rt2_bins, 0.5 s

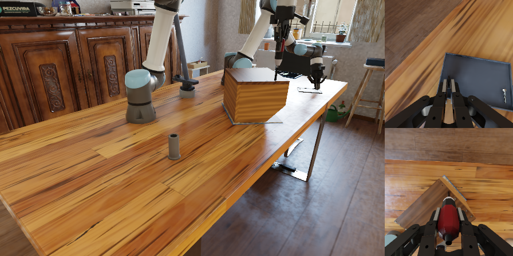R 569 -49 358, 1 0 -100, 4 -100 0, 30. L 584 678 30, 32 -43 -84, -80 -59 -1, 6. Camera 989 -1130 489, -58 69 -43, 76 64 1

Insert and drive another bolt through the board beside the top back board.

0 128 128 133 128 128 129 195 128 128 129 128 128 128 254
